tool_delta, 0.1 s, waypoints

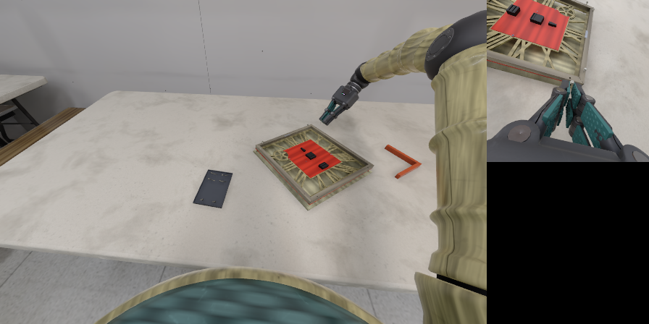R 374 437 721, -57 77 -28, -48 -3 88, 6. Base. Head 6 44. Camera 1263, 0 70 71, 100 0 0

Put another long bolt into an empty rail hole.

R504499504500500500494 B500500500 E498500
